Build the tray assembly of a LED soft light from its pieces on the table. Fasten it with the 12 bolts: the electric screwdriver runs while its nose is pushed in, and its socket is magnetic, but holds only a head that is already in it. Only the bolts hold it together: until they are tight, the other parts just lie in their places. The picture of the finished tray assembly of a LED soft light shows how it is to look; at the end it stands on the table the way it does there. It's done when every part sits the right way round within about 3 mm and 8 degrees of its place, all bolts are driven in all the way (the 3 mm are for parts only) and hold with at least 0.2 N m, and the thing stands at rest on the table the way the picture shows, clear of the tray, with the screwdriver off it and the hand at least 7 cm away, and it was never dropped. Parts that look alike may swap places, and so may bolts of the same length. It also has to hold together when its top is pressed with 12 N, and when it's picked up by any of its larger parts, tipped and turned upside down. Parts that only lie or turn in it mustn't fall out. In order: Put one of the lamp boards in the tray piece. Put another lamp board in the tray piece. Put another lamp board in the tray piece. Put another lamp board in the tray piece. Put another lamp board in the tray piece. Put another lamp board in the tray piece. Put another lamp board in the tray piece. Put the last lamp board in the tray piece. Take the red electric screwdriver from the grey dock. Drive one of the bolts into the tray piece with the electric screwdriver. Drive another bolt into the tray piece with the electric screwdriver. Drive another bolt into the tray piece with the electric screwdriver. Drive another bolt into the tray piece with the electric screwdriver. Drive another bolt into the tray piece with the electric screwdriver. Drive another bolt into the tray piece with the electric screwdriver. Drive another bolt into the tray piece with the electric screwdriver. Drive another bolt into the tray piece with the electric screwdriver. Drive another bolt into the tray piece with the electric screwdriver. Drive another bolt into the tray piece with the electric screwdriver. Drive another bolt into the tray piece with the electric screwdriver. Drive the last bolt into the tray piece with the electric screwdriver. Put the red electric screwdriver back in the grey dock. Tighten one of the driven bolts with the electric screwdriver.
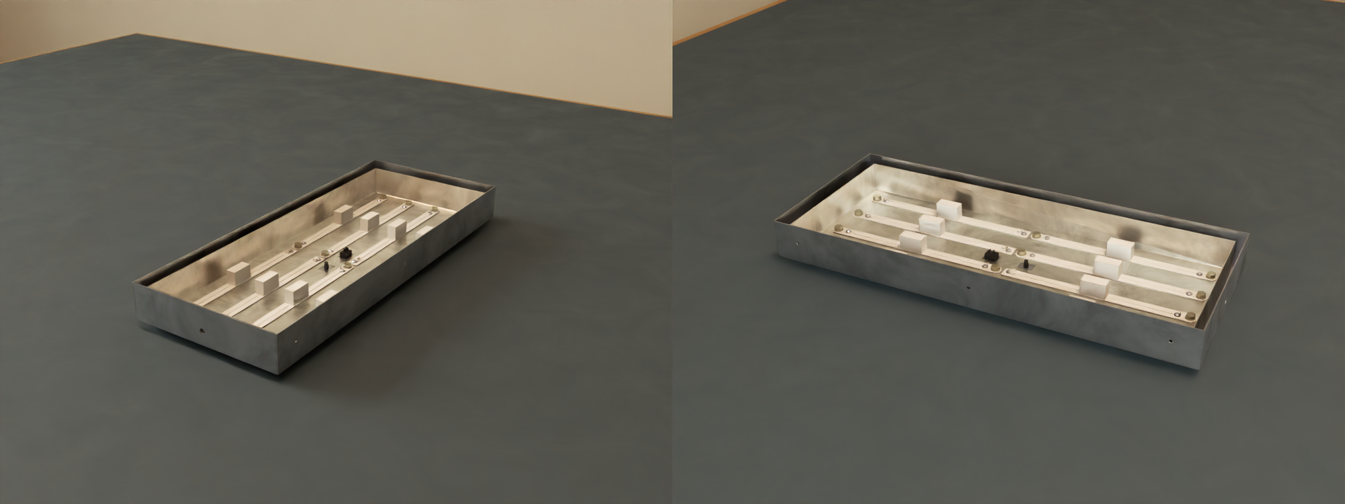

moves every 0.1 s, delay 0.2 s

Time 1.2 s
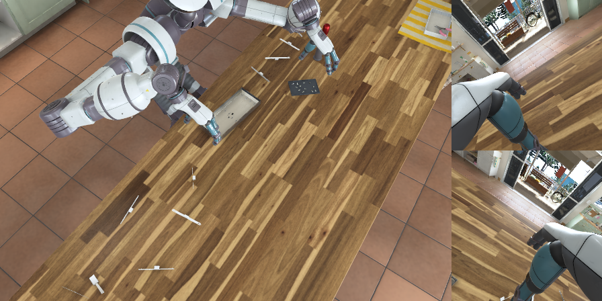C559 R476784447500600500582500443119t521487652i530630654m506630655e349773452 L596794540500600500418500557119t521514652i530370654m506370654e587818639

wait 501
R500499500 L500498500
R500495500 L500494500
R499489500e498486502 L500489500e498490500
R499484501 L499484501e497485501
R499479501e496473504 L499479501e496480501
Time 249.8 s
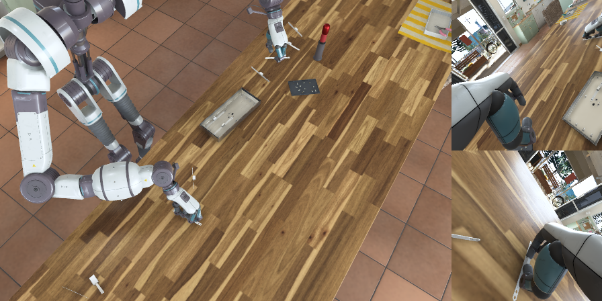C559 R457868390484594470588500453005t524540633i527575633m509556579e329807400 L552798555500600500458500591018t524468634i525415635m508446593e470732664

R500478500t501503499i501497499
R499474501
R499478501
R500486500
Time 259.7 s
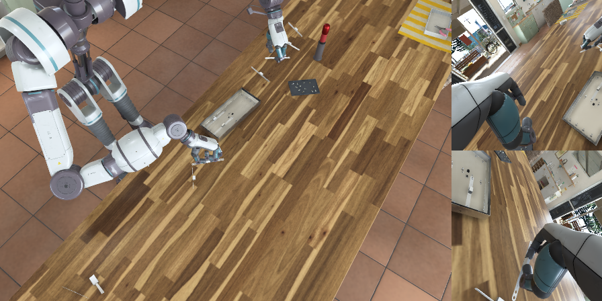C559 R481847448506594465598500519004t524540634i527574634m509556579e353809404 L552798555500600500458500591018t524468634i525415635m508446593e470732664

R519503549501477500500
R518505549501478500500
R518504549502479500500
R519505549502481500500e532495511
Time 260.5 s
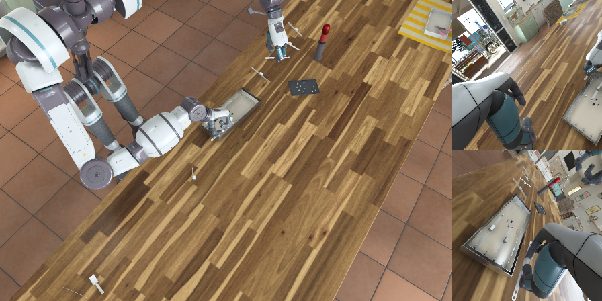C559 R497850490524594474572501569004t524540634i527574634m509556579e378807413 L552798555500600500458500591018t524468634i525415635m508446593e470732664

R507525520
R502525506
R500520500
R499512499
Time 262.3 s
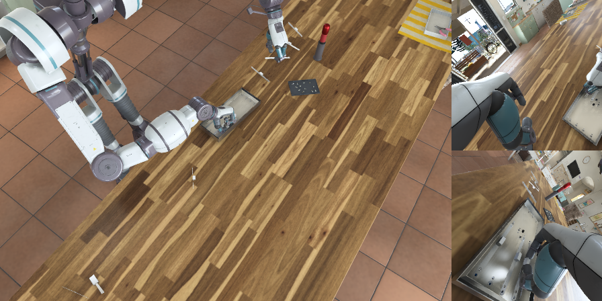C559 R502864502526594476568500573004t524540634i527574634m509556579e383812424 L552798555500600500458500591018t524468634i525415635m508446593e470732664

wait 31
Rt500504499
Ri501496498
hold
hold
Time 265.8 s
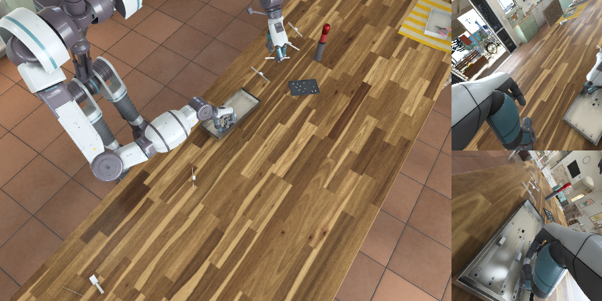C559 R502864502526594476568500573004t524540633i527574634m509556579e383812424 L552798555500600500458500591018t524468634i525415635m508446593e470732664

hold
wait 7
Rt501504498
hold
hold
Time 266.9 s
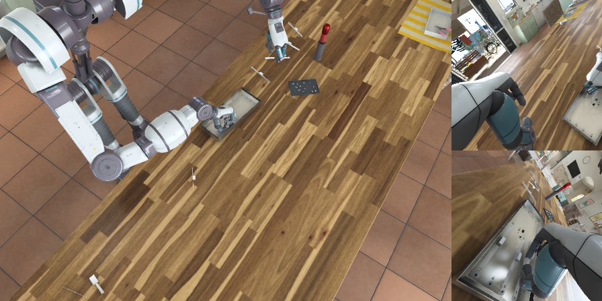C559 R502864502526594476568500573004t524540634i527574634m509556579e383812424 L552798555500600500458500591018t524468634i525415635m508446593e470732664

hold
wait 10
R500501500500499501500
R500501499
R501501499500499501500
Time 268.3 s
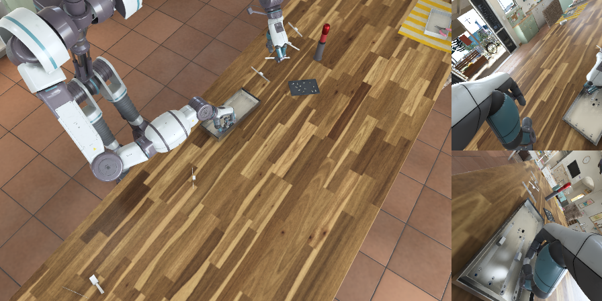C559 R502864502526594476568500573004t524540633i527574634m509556579e383812424 L552798555500600500458500591018t524468634i525415635m508446593e470732664

R500502499
R500503499501499500500
R500503499
R500503500
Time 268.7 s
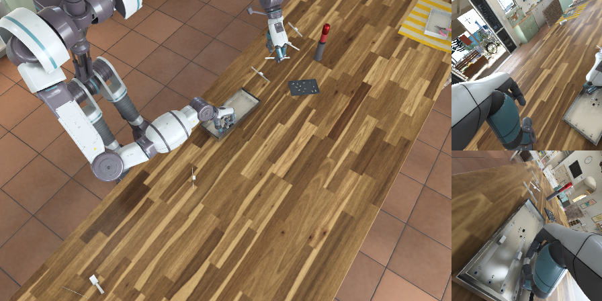C559 R502865502525594477567501574004t524540633i527574634m509556579e384812424 L552798555500600500458500591018t524468634i525415635m508446593e470732664

R500503500
R500503500
R500504500
R500505500i500497499
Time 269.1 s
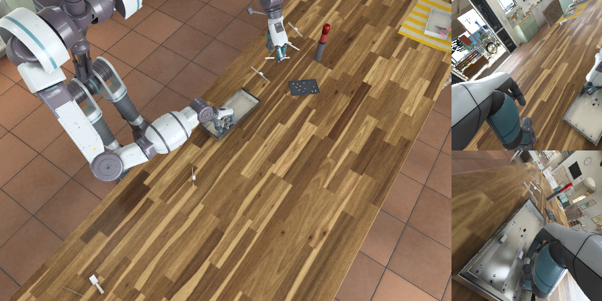C559 R502866502525594478567500574004t524540633i527574634m509556579e383812424 L552798555500600500458500591018t524468634i525415635m508446593e470732664

R500500500
hold
hold
hold
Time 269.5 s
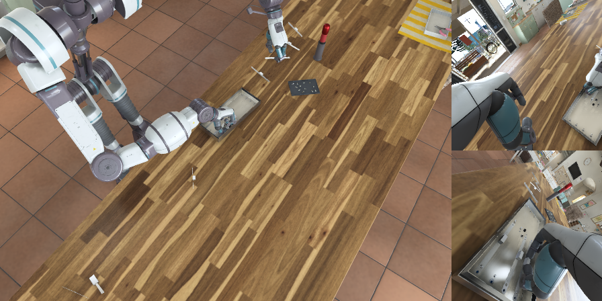C559 R502866502525594478567500574005t524540633i527574634m509556579e383812424 L552798555500600500458500591018t524468634i525415635m508446593e470732664

hold
hold
hold
hold
hold
hold
hold
hold
hold
hold
hold
hold
hold
hold
hold
hold
hold
hold
hold
hold
hold
hold
hold
hold
hold
hold
hold
hold
hold
hold
hold
hold
Rt501504499
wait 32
R500501500
R500502500
hold
R500502499499501500500
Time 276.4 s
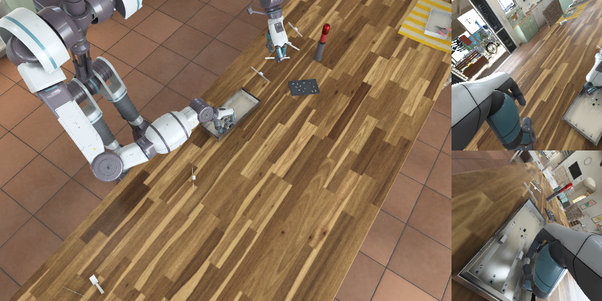C559 R502866502525594478567500574004t524540633i527574634m509556579e383812424 L552798555500600500458500591018t524468634i525415635m508446593e470732664

hold
R501502499500501500500
R501502499500502500500
R501502499
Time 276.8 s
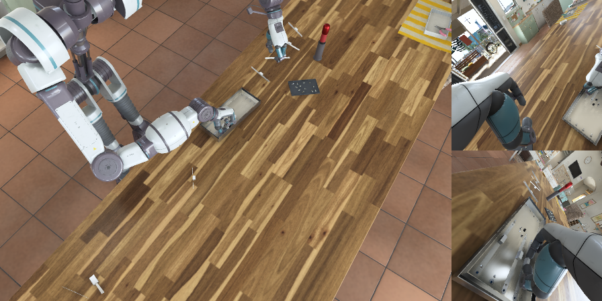C559 R502866502525594477568500574004t524540633i527574634m509556579e383812424 L552798555500600500458500591018t524468634i525415635m508446593e470732664

R501501500500501500500
R501501500500501500500t500504499i500497500
hold
hold
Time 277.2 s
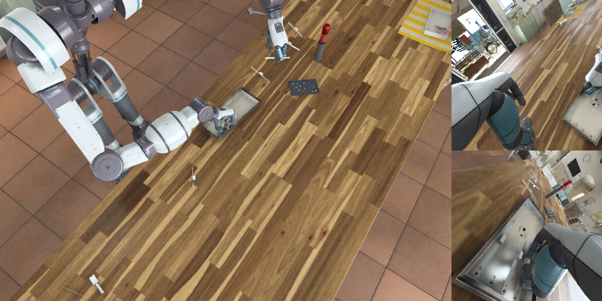C559 R502866502525594477569500572003t524541633i527573634m509556579e383813425 L552798555500600500458500591018t524468634i525415635m508446593e470732664

R500501500500499500500t500504498
Rt500505498i500497499
hold
hold
hold
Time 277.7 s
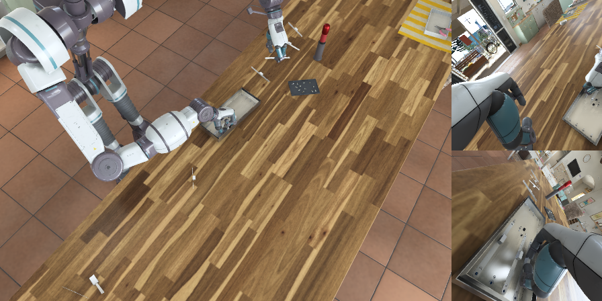C559 R502866502525594477569500573001t524542633i527572635m509556579e383813425 L552798555500600500458500591018t524468634i525415635m508446593e470732664

hold
hold
hold
hold
hold
hold
hold
hold
hold
hold
hold
hold
hold
hold
hold
hold
hold
hold
hold
hold
hold
hold
hold
Rt501504499
hold
hold
hold
hold
hold
hold
hold
hold
hold
Rt501505498
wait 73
Rt500504499
Rt500502499i500498499
Rt500499500i500501500
hold
Rt500499500
Rt500498500i499502500
Rt500498500i499503500
Rt500493500i499507500m500500501
Rt501489501i499512501m500499507
Rt501487502i498514501m500500507
Rt501492501i499512501m500500507
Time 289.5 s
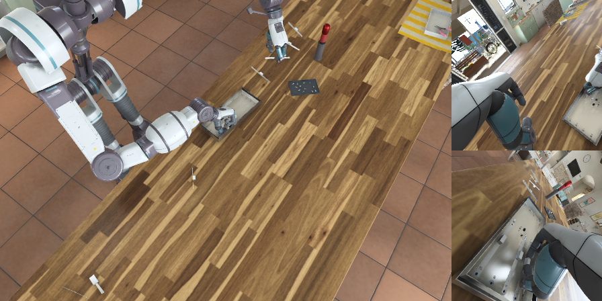C559 R502866502525594477569500573008t524538633i527577634m509556579e383813425 L552798555500600500458500591018t524468634i525415635m508446593e470732664

Rt500496500i499507501m500500507
Rt500501500i500501501m500499507
Rt500502499
Rt500504499i500495499m500500499
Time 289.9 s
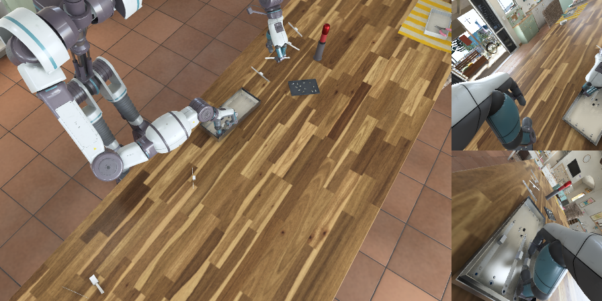C559 R502866502525594477569500573024t524528634i525590635m509555589e383813425 L552797555500600500458500591018t524468634i525415635m508446593e470732664

Rt500504499m500500496
hold
Rm500500496
Rt500501500i500497500m500500496
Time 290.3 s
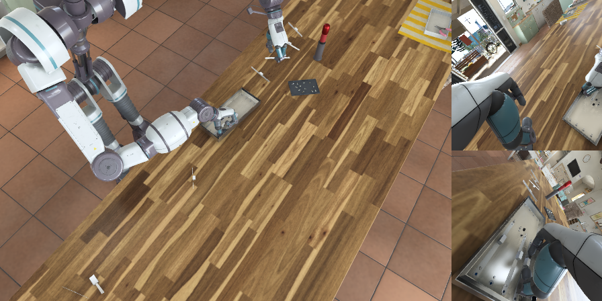C559 R502866502525594477569500573018t524532633i525587634m509555589e383813425 L552798555500600500458500591018t524468634i525415635m508446593e470732664

R499497500t500501500m500500496
R499491500t500501500m500500496
R497479497t500502499i500496499m500500496
R495467491500499500500t500498501i500500501m500500509
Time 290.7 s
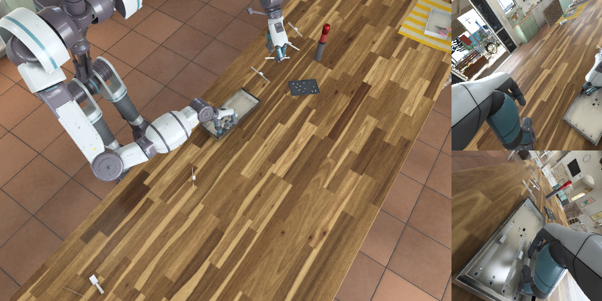C559 R502865502525594477569500573016t524534633i525585635m509555585e383813425 L552798555500600500458500591018t524468634i525415635m508446593e470732664

R488468479499496500500i500501501m500499510
R480478465498492499500t500497501
R473489456498486498500
R471494452498481497500
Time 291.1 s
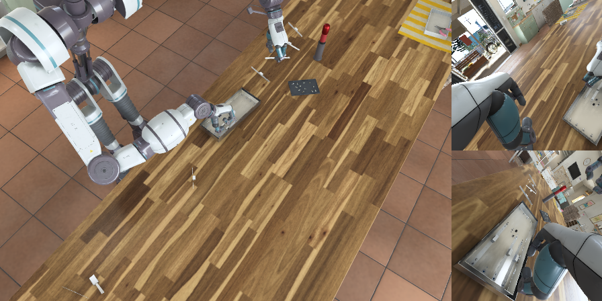C559 R499854496526594477566500575016t524533633i526584635m509554591e382809419 L552798555500600500458500591018t524468634i525415635m508446593e470731664

R471497451498478497500
R472498452499477497500
R473500453499477497500
R473501453499477496500
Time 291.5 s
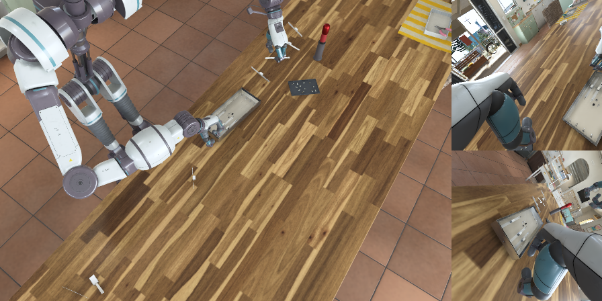C559 R487851477537591482543501590017t524532633i526584635m509554592e369797399 L552797555500600500458500591018t524468634i525415635m508446593e470731664

R473503452500476496500
R474504451500477496500
R475505451500480497500
R474506454500484498500e472489490
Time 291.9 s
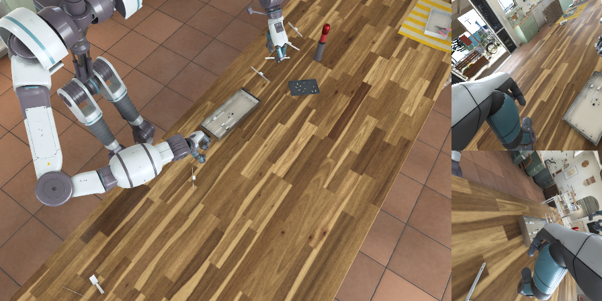C559 R476851458547588494511500599017t524532633i526584635m509554592e356783385 L552798555500600500458500591018t524468634i525415635m508446593e470731664

R478509461500490499500
R484511471500495499500
R491511482
R496509491
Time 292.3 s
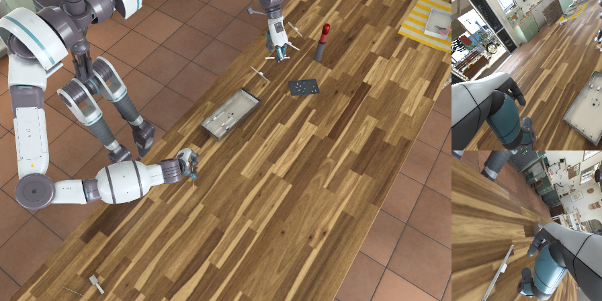C559 R467854441550586504491500600017t524532633i526584635m509554592e344778380 L552797555500600500458500591018t524468634i525415635m508446593e470731664

R499505496
hold
R500501500
hold
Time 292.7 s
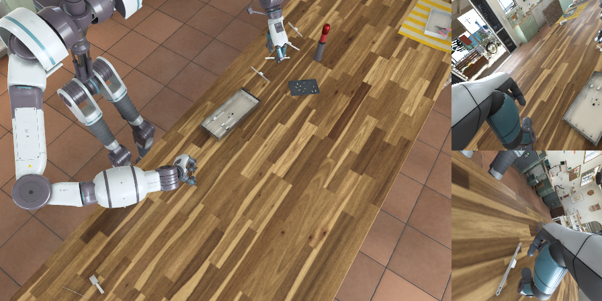C559 R465857438550586505491500600017t524532633i526584635m509554592e340779380 L552798555500600500458500591018t524468634i525415635m508446593e470732664

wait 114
R500501500
R501503500
R502506501
R504510502501500501500
R504513502
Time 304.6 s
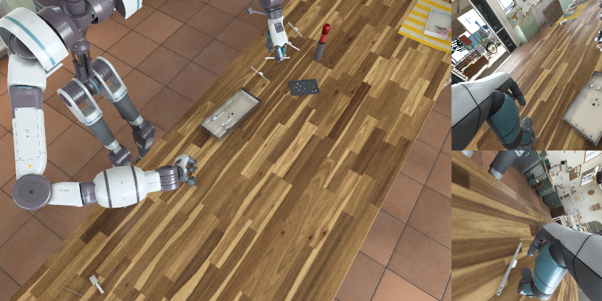C559 R465857438550586504491501600017t524532633i526584635m509554592e341779380 L552798555500600500458500591018t524468634i525415635m508446593e470732664

R504512501
R502509500e504501501
R500507500
R498507500
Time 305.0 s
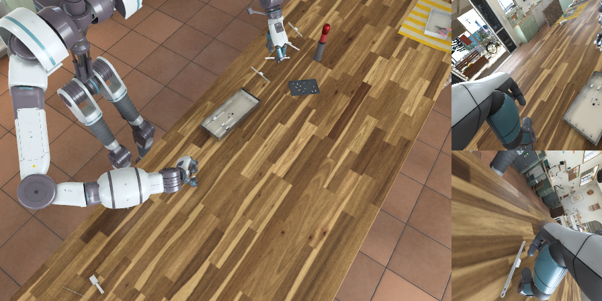C559 R467862438549587505491499600017t524532633i526584635m509554592e343782382 L552798555500600500458500591018t524468634i525415635m508446593e470732664

R496507500
R497505499
R497504499
R497504500
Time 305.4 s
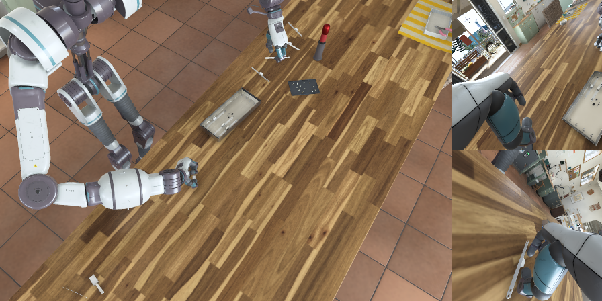C559 R466865438550587505491499600017t524532633i526584635m509554592e343782382 L552798555500600500458500591018t524468634i525415635m508446593e470732664

R496503500
R496502500
R496502499
R497501499
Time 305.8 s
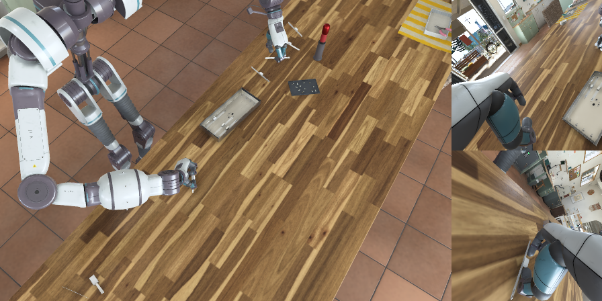C559 R465867438550587505491500600017t524532633i526584635m509554592e342783382 L552798555500600500458500591018t524468634i525415635m508446593e470732664

hold
R499500500
R500498501
R500496501
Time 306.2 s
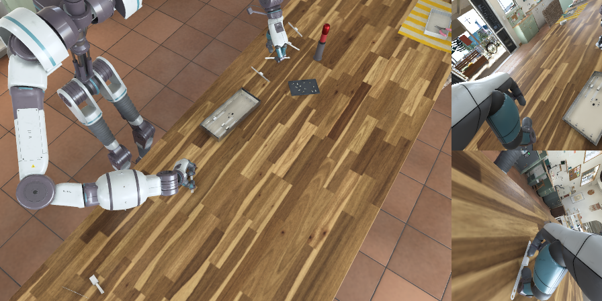C559 R464867438550587505491500600017t524532633i526584635m509554592e341783382 L552798555500600500458500591018t524468634i525415635m508446593e470732664

R501493500
R501491500500500501500
R502488500500500505500
R502487500499500511500
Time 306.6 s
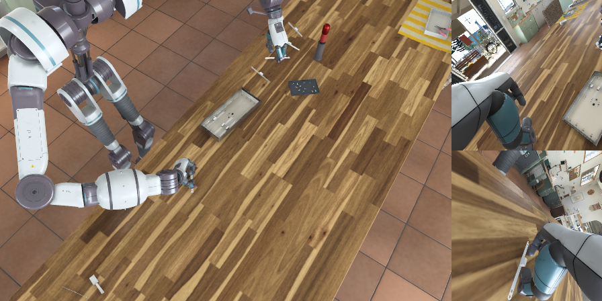C559 R464865438550587505491500600017t524532633i526584635m509554592e341782382 L552798555500600500458500591018t524468634i525415635m508446593e470732664

R502487500498499518500
R500488501498500523500e540483498
R500488501498500525500
R500489500498500524500
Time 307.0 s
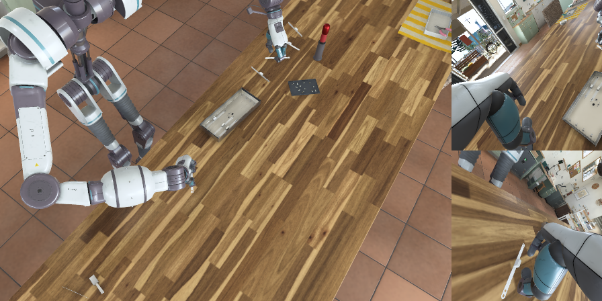C559 R463860438533594504490500600017t524532633i526584635m509554592e347778381 L552797555500600500458500591018t524468634i525415635m508446593e470732664

R500492500498500519500
R500495500499500514500
R500497500499500508500
hold
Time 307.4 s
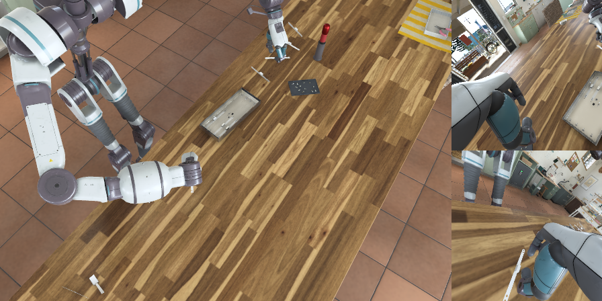C559 R462857438504600501491500600017t524532633i526584635m509554592e363773382 L552798555500600500458500591018t524468634i525415635m508446593e470732664

hold
hold
hold
hold
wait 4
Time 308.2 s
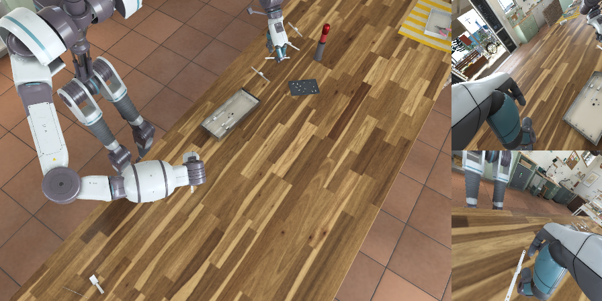C559 R462856438500600500491500600017t524532633i526584635m509554592e366773383 L552798555500600500458500591018t524468634i525415635m508446593e470732664

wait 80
R500501500
R500504500
R500508501
R500513501
R501517500
R501519500500500499500
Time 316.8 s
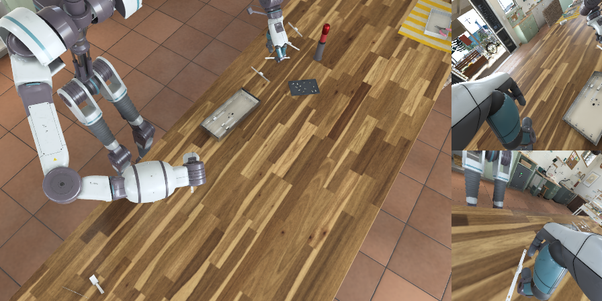C559 R462858438500600500491500600017t524532633i526584635m509554592e366773383 L552798555500600500458500591018t524468634i525415635m508446593e470732664

R501518500e503506503
R501515501
R501510500
R500506500
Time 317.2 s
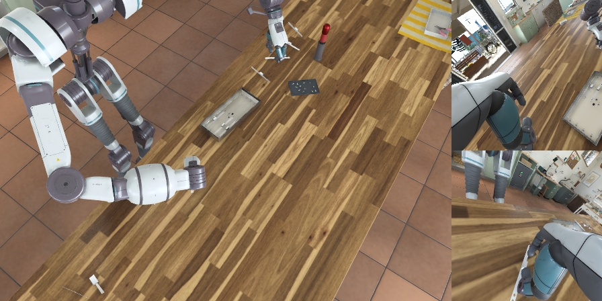C559 R462866438500600500491500600017t524532633i526584635m509554592e367777385 L552798555500600500458500591018t524468634i525415635m508446593e470732664

R500503499
hold
hold
hold
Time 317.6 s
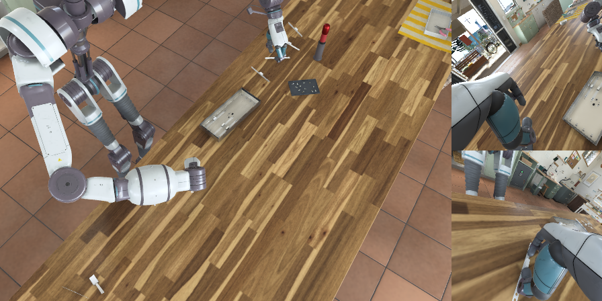C559 R462868438500600500491500600017t524532633i526584635m509554592e368778386 L552798555500600500458500591018t524468634i525415635m508446593e470732664

hold
hold
R500501500
hold
hold
R500502500
Rt500504500i500496500
Rt500505500i500495500
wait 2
Rt500499500i500499501
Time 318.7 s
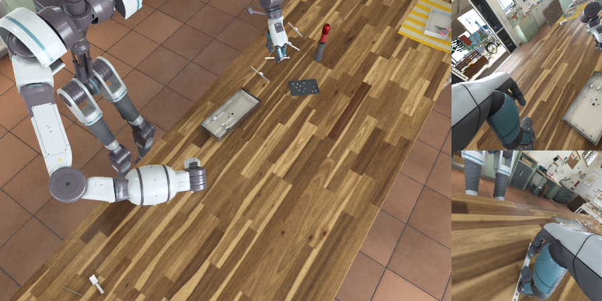C559 R462869438500600501491500600013t524534633i526581635m509554592e368778386 L552798555500600500458500591018t524468634i525415635m508446593e470732664

Ri500499500
Rt500501499i500498500m500500497
Rt500503498i500496499m500499496
Rt500503499
R500502500t500503499i500497499m500500496
Ri500498500m500500496
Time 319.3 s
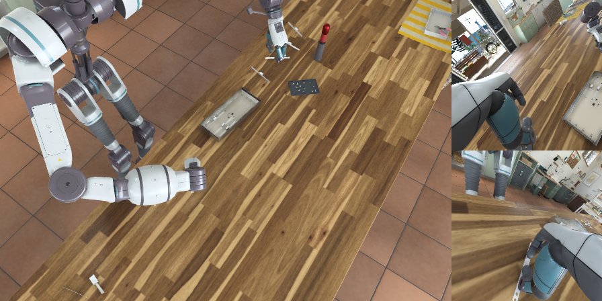C559 R462869438500600500491500600009t524536633i526577634m509554590e368778386 L552798555500600500458500591018t524468634i525415635m508446593e470732664

Rm500500496
Rt500503500i500498501m500500496
Rm500500496
Rt500504499i500498500m500500496
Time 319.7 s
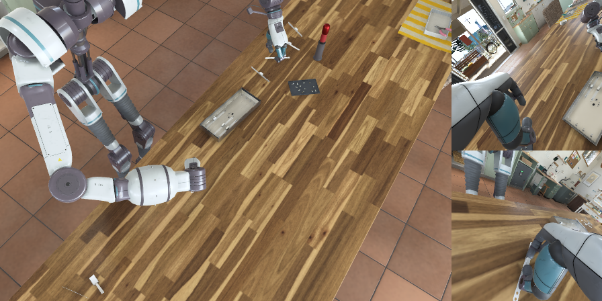C559 R462869438500600500491500600005t524538632i527574633m509553585e368778386 L552798555500600500458500591018t524468634i525415635m508446593e470732664

Ri500498500m500501497
Rt500505499
Ri500498500m500502499
Rm500502499
